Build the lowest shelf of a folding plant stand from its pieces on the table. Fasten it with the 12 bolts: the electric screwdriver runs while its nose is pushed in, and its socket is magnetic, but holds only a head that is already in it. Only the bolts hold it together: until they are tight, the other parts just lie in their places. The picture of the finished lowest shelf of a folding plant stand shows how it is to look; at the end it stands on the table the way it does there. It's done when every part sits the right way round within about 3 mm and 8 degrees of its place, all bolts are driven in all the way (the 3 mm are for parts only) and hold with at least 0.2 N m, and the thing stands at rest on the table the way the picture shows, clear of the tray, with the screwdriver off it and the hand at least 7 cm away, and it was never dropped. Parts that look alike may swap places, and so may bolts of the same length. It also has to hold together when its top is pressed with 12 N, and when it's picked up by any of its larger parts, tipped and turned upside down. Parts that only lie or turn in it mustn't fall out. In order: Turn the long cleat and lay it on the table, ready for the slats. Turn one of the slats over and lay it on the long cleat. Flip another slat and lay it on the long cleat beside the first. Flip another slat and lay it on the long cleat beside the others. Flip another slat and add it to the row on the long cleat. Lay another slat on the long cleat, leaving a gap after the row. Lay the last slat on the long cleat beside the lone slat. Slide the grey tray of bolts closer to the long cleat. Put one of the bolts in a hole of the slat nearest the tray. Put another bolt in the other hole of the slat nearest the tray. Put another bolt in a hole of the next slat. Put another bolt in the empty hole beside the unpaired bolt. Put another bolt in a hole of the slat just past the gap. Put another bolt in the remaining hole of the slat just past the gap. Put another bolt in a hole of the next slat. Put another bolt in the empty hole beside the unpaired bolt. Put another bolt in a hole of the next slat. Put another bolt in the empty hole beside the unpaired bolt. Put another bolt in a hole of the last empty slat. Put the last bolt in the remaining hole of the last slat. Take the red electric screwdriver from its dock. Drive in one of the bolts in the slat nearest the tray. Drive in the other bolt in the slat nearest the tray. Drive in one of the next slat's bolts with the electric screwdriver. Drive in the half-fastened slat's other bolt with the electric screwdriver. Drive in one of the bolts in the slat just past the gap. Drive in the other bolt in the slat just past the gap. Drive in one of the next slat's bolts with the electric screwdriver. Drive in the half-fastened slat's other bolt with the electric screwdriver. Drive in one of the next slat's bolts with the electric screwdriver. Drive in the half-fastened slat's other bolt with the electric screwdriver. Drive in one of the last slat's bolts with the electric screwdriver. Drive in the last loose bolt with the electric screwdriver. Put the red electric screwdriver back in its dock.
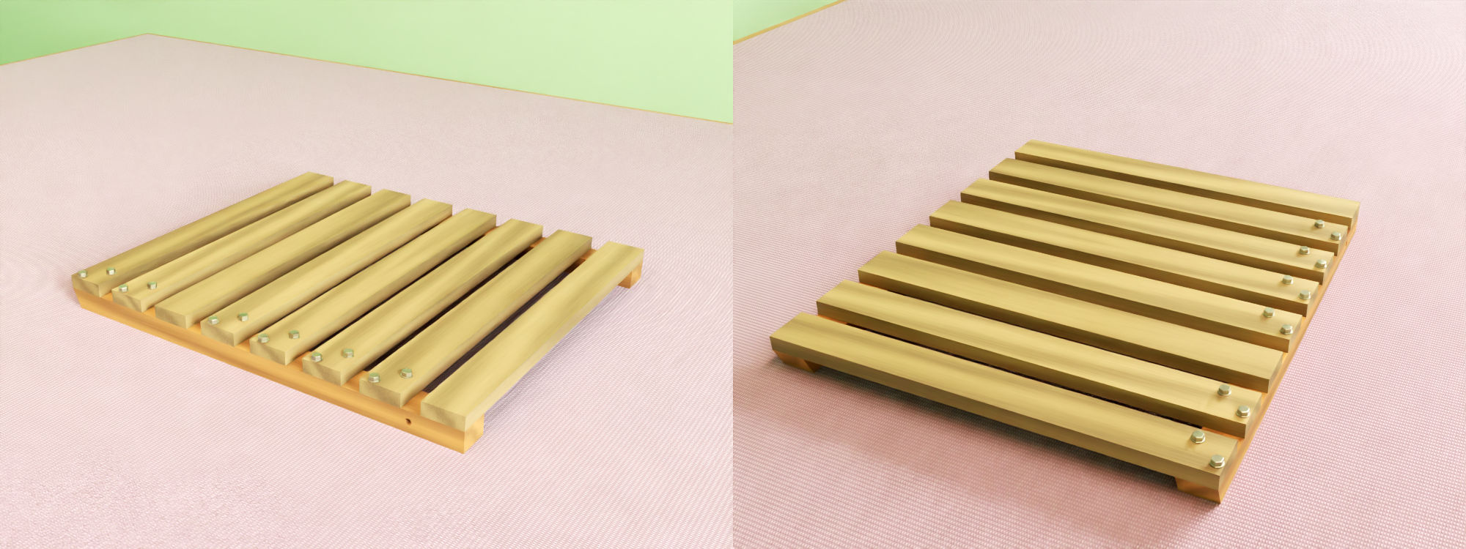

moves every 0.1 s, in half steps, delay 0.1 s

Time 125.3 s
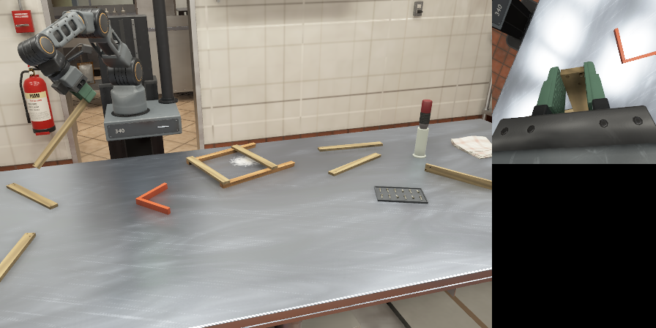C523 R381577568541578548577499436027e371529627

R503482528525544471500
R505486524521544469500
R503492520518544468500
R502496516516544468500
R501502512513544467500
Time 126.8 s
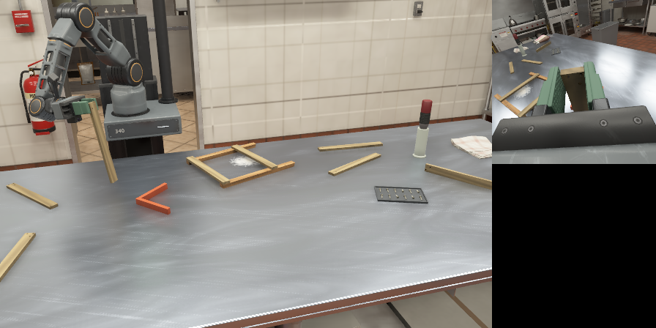C523 R381585570591483461461500408027e356525636

R496540485492526483500
R500536493496514491500
R500532497
R492526503
R483520513
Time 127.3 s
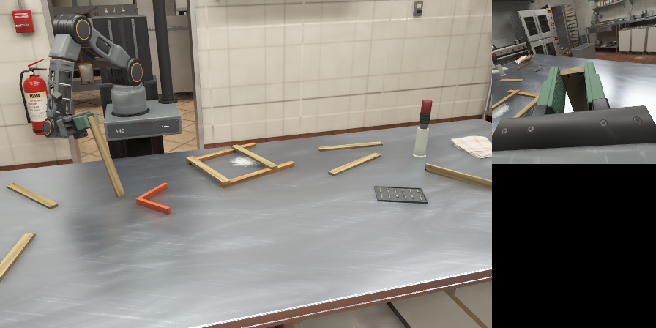C523 R380595568581470449447501415027e354534628

R469524522501500504497
R455530530505500506497
R444536535511500517500
R441540538519500531500
R444542535526500541500
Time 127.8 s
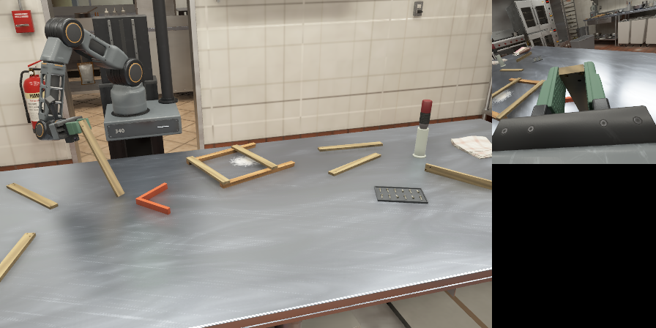C523 R369602575583479448447501415027e346536630

R449544532530500545500
R454546528529498548500
R457544526529498548500
R461544525529500548500
R467546523531502547500
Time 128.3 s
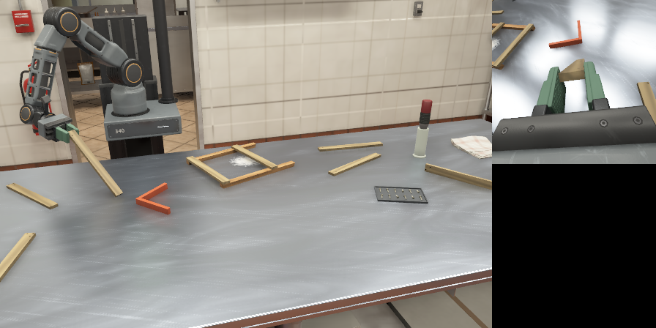C523 R356614583582528449447500415027e342528640

R470550520530500545500
R473552518530500545500
R475552517529500548500
R477552515529500548500
R477556513530500545500
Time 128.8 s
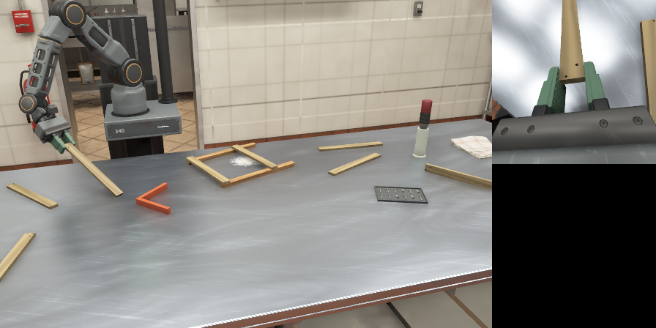C523 R348628589560571462447500415027e346522645

R479560511530500545500
R480562510529500548500
R483564511529500548500
R485568509530500545500
R487570510528500544500
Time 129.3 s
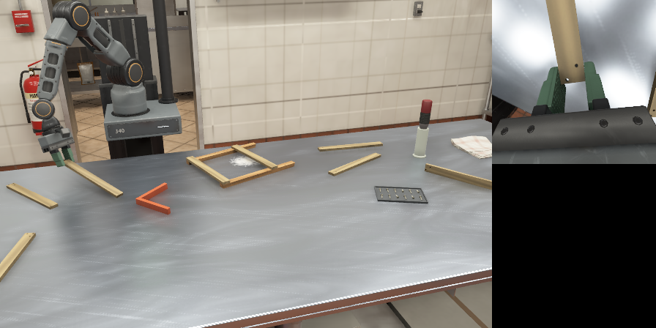C523 R342644592524596485447500415027e351524639

R492562506522500536500
R497548502515500526500
R500530503509500515500
hold
hold
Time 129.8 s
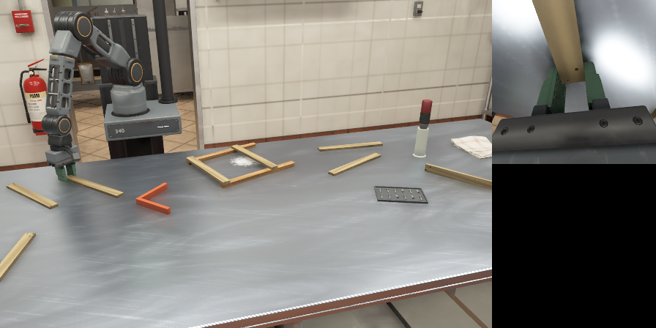C523 R340657593501600499447499415027e355531629

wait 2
R500500500500500500497
R500502500500500500519
hold
R500500500
hold
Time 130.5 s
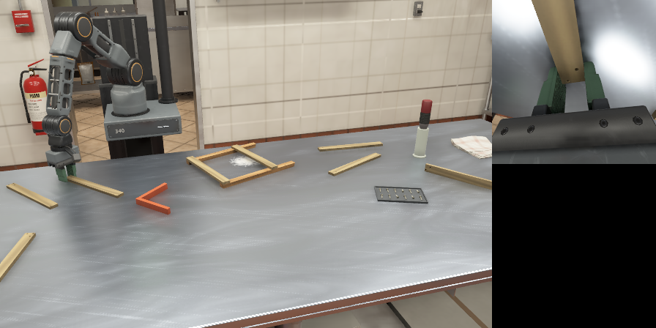C523 R340657593501600499447499415027e355532629

hold
hold
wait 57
R500498500
R500486500
R500470500500496500504
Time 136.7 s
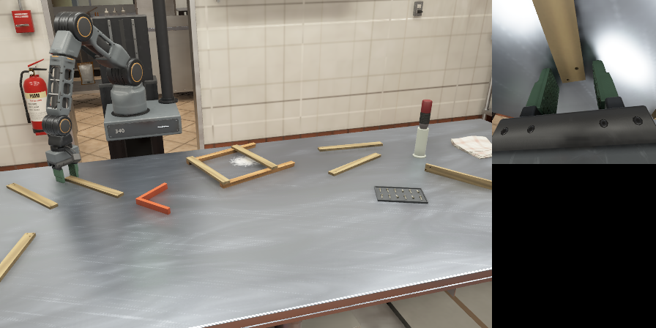C523 R340657593501600499447499415046e355531629

R502458499500482500500
R503456498500466500500
R505468496500454500500
R504480495500448500500
R504488495500446500500
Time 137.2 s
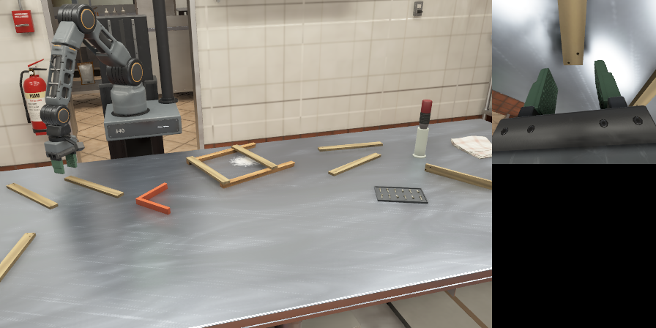C523 R341648592500600499467499406050e358525634

R504488495500446500500
R504490499500446500500
R504492499500444500500
R506494498500444500505
R505494496500446500503
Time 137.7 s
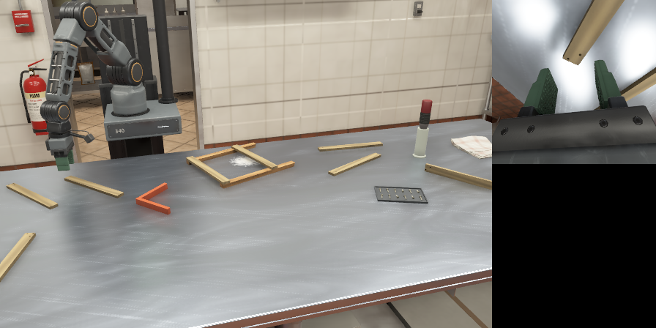C523 R342645592500600499518499402050e359524636

R505494496500446500500
R505496496500444500504
R505498496500444500500
R503498498500446500503
R503498498500446500500
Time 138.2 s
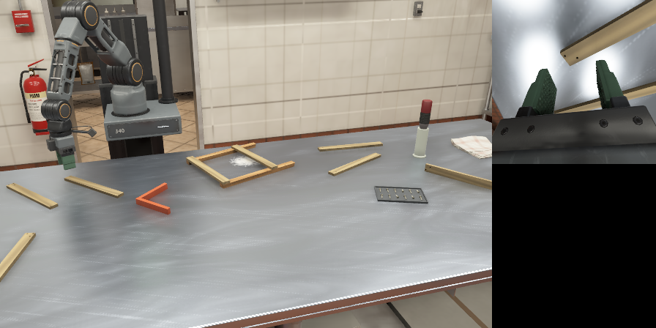C523 R343643591500600499565500424053e360523636

R506500498500444500504
R506500498500444500500
R504502499500446500500
R503502498500446500500
R503502498500446500500
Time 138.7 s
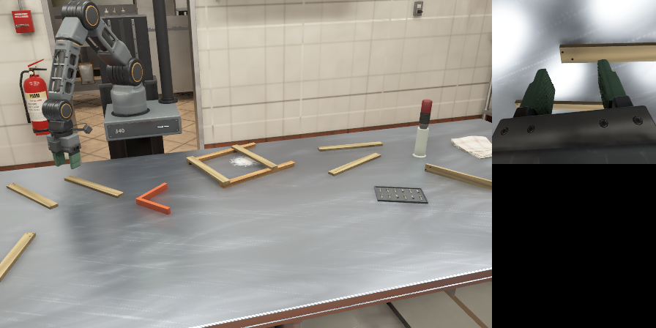C523 R344643590500600499594500466057e360523636

R505502496500444500500
R505502496500444500503
R505504496500446500500
R506504498500446500500
R504506499500444500500
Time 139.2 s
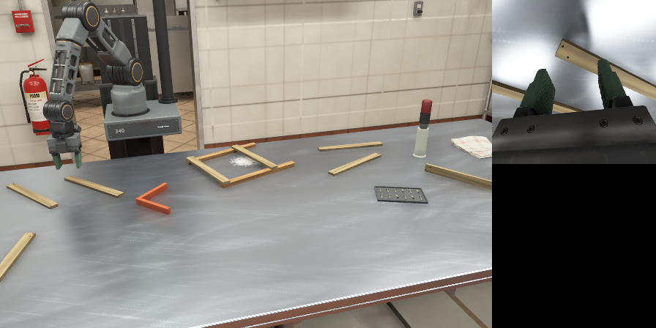C523 R345644589499600499599501517057e361524635

R504506499500444500500
R503508498500446500500
R503510498500446500500
R503510498500446500500
R503506498498450501500
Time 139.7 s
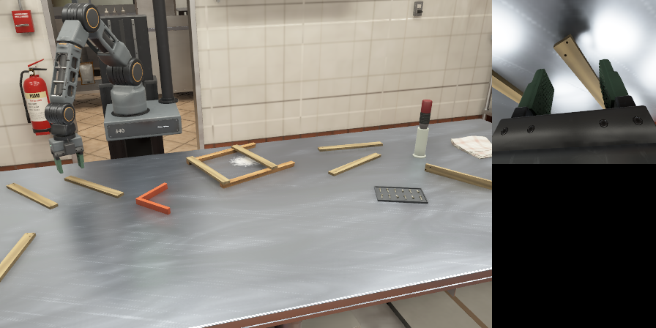C523 R346646589499600499577501563060e361525633

R503504498498460501500
R503504498500472500500
R502504499500486500500
hold
hold
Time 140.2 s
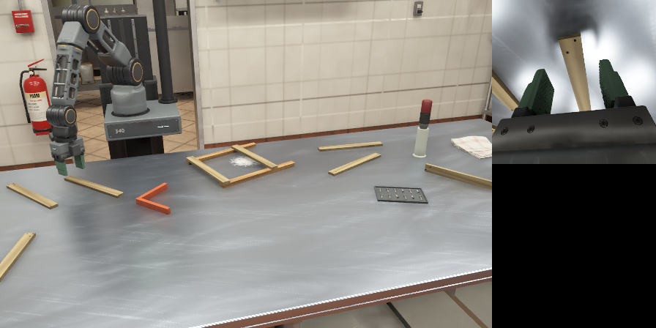C523 R347648588499600498553502585060e361526632

hold
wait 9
R500500500500500500491
R503510498
R506520495500500500483
R506528495
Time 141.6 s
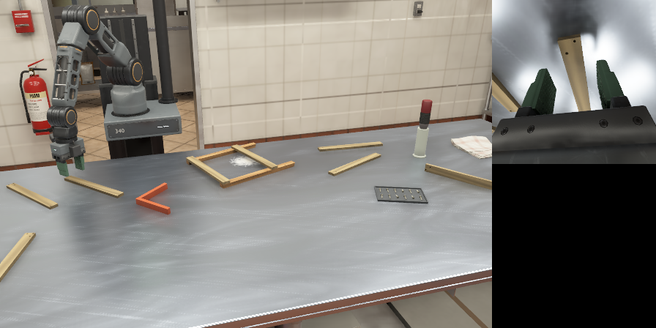C523 R348649588499600498553502585049e361527632

R505530496
R503530500
R500524500
R500512500
hold
